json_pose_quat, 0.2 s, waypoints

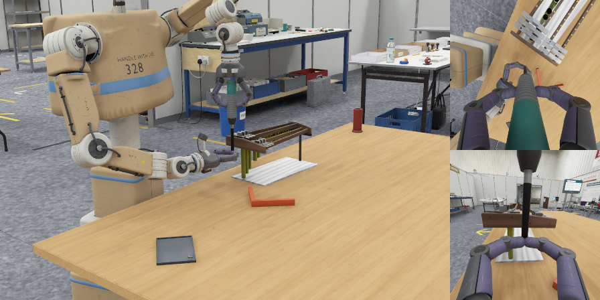R 352 103 122, 42 91 1, 91 -42 0, 0, tips 0 -7 129, 0 5 130. L 349 99 269, 0 0 -100, 96 28 0, 24, tips 0 22 130, 0 -19 131. Base. Camera 1088 -1554 640, -40 87 -27, 91 41 -3
{"right": {"position": [0.352, 0.103, 0.122], "rotation": [0.383, -0.593, -0.382, -0.597], "gripper": 0.000, "thumb": [0.000, -0.007, 0.129], "index": [0.000, 0.005, 0.130]}, "left": {"position": [0.349, 0.099, 0.269], "rotation": [0.001, -0.600, -0.800, 0.001], "gripper": 0.024, "thumb": [0.000, 0.022, 0.130], "index": [0.000, -0.019, 0.131]}, "base": [0.000, 0.000, 0.000]}

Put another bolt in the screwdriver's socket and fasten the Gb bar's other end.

{"right": {"thumb": [0.000, -0.002, 0.126], "index": [0.000, -0.003, 0.124]}, "left": {"position": [0.348, 0.099, 0.269], "rotation": [0.002, -0.666, -0.746, 0.001], "gripper": 0.009, "thumb": [0.000, 0.009, 0.123], "index": [0.000, 0.002, 0.118]}}
